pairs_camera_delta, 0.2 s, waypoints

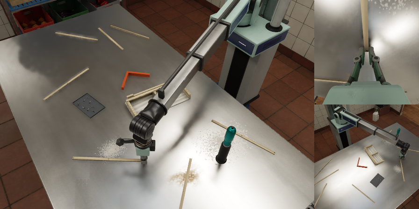R -55 232 1091, 0 66 75, 4 -75 66, 11. Base. Camera 987, 0 -66 -75

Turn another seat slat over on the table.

position x=-2 y=-36 z=-39 rotation rx=-0.5 ry=+6.2 rz=-4.8 grip=-2 | base forward=+0 left=+1 turn_left=+0.0
